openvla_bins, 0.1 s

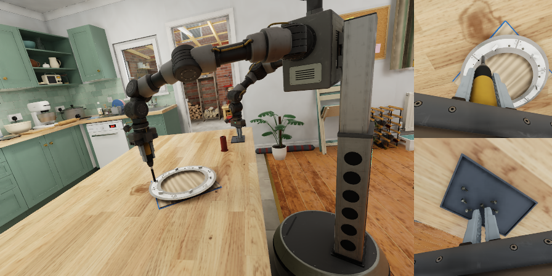R 235 -15 1424, 19 93 30, -54 -16 83, 8. L -252 83 862, 16 95 28, 63 -31 71, 30. Base. Camera 440, -15 -95 -28

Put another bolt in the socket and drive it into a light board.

128 128 128 128 128 128 21 129 130 129 128 128 128 3 128 128 128
